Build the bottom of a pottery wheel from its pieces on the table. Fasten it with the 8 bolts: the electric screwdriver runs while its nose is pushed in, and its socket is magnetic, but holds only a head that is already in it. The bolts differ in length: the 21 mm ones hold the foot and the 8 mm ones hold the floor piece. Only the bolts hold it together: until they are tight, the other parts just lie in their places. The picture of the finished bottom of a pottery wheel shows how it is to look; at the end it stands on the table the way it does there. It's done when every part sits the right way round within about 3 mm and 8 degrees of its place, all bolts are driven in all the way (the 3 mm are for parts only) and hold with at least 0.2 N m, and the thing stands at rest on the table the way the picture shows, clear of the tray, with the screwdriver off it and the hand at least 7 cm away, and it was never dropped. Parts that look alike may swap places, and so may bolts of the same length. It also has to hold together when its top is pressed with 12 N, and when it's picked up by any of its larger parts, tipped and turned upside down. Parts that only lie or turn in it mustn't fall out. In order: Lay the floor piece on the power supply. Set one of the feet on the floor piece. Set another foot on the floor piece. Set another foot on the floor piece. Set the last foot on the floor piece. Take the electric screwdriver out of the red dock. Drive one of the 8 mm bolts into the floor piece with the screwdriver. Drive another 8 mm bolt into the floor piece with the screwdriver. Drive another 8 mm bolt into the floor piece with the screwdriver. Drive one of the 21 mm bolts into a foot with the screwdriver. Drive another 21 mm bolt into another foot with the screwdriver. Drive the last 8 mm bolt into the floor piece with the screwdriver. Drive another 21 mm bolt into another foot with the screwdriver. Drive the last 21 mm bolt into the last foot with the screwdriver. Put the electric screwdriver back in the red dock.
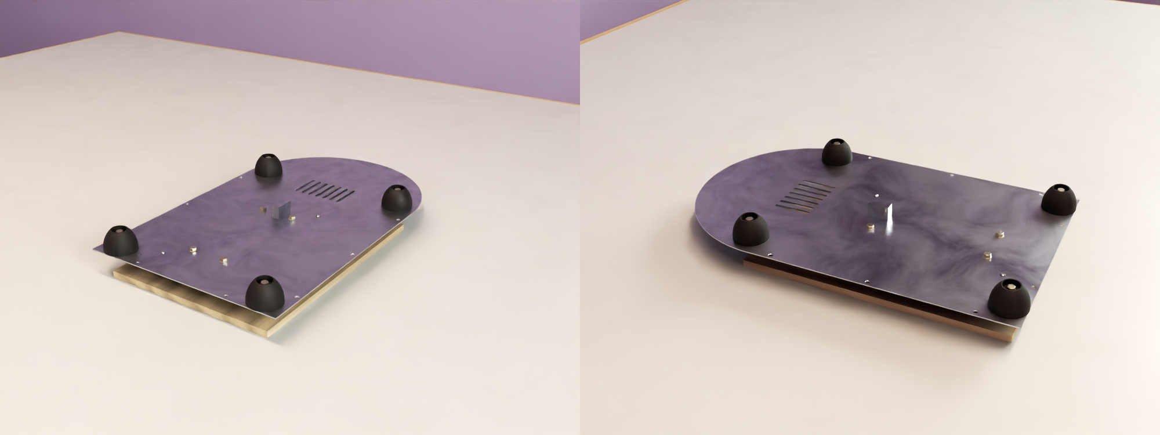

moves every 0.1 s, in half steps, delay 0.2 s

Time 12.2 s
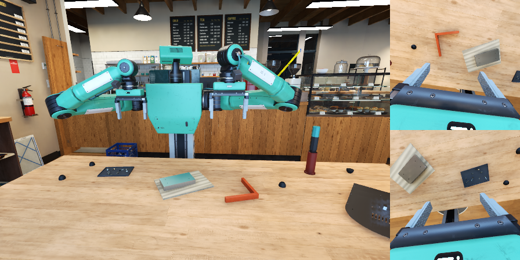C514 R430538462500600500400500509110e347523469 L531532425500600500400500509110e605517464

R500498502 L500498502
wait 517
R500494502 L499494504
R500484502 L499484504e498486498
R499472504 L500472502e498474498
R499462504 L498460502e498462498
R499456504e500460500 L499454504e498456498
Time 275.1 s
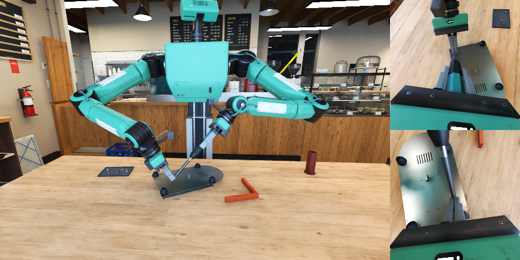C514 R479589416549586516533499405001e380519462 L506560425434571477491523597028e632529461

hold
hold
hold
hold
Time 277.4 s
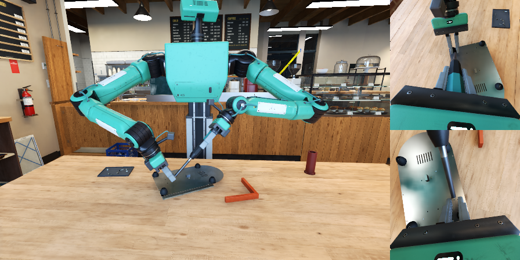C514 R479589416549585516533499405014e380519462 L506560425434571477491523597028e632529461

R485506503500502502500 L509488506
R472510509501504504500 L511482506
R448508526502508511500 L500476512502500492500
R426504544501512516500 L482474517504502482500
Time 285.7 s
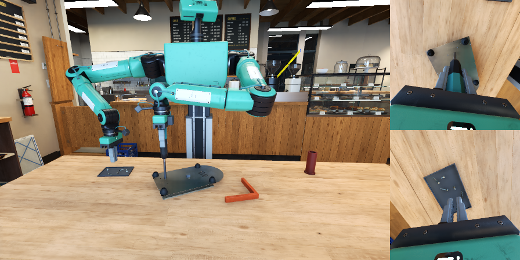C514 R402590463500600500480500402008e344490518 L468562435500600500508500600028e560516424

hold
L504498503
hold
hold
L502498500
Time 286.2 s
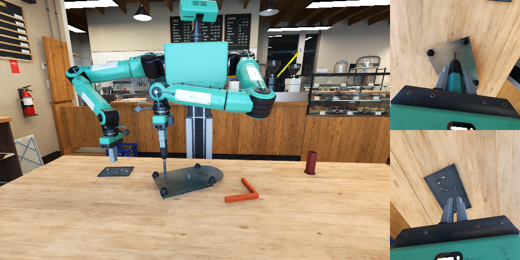C514 R402590463500600500480500402008e344490519 L468562436500600500508500600028e560517424

L502500500500500498500
L502498502
hold
L504498503
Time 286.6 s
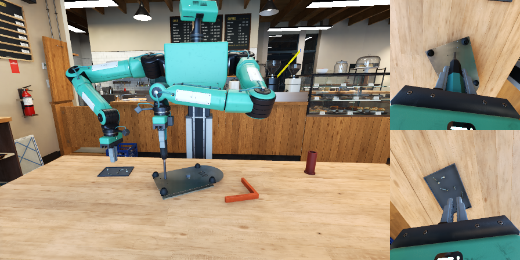C514 R402590463500600500480500402008e344490519 L468562435501600500508500600028e560517424

hold
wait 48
L504502503
L504508503
L504510501
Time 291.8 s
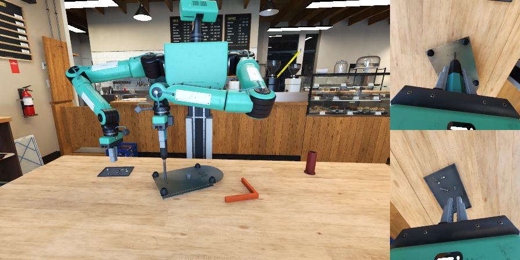C514 R402590463500600500480500402008e344490519 L468562436500600500508500600028e560517424

L504508501
hold
hold
L504506503
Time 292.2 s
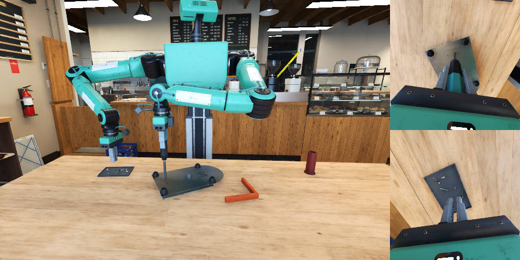C514 R402590463499600500480500402008e344490518 L468563435500600500509500600028e560517425

hold
hold
hold
hold
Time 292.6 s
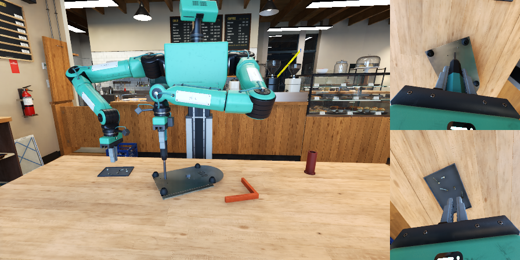C514 R402590463500600500480500402008e344490518 L468563436500600500509500600028e560517425

Le498514508
hold
R502502502 L504506501
R502510502500498500500
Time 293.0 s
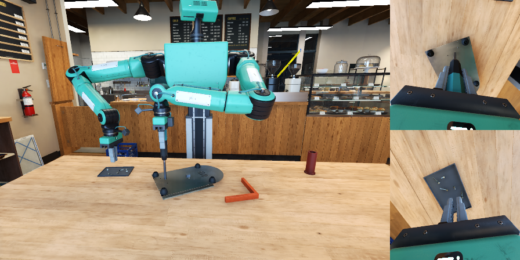C514 R402590463499600500480500402008e344490518 L468563436500600500508500600028e560518425

R502526502500494500500
R502542502500490500500
R502552502500488500500 L504506503
R502550500500488500500
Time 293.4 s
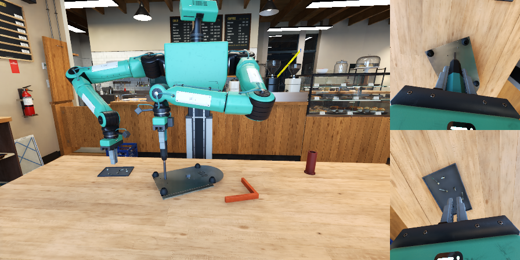C514 R402596463500600500484500401008e344492517 L468563435500600500508500600028e560519426

R502540498
R502526498
R502514500 L504506501
R500508500
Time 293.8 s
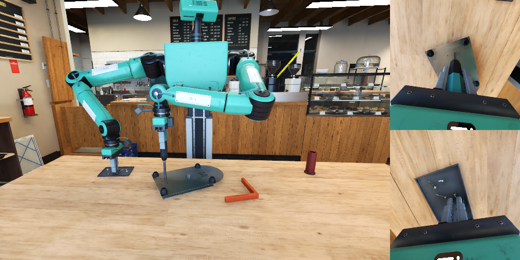C514 R402604463500600500489500401008e345496514 L468563436501600500508500600028e560519426

hold
R502500500 L504506503
R502498500500500500492
hold
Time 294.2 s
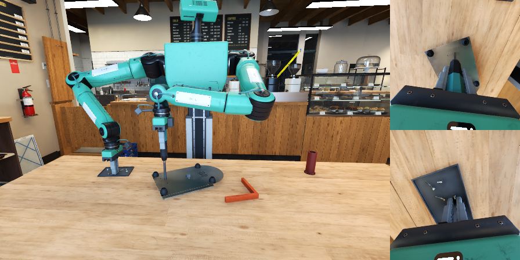C514 R402606463500600500489500401008e346497513 L468564435501600500508500600028e560519426

hold
L504506501
hold
hold
